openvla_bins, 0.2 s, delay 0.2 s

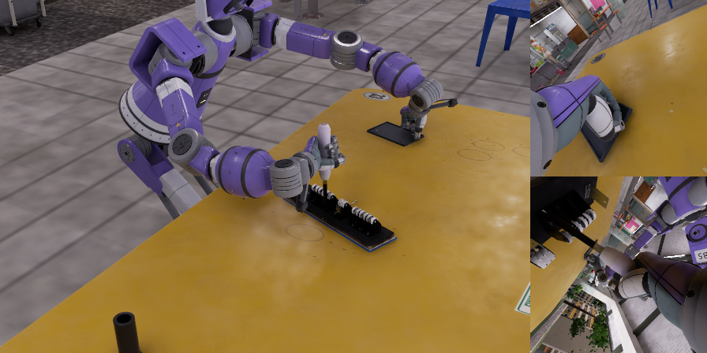R 201 -62 1630, 95 -17 25, -30 -44 85, 0, tips 35 64 102, 20 40 65, 5 39 65, -10 37 58. L 455 -119 2087, 3 85 52, 13 51 -85, 0, tips 17 -41 105, 19 -54 107, 7 -45 63, -10 -43 56. Base. Camera 905, -3 -88 -48

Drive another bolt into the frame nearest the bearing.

128 128 128 128 128 128 0 128 128 128 127 127 127 128 128 128 128 128 128 128 128 128 128 128 128 0 128 128 128 128 128 128 128 128 128 128 128 128 128 128 128
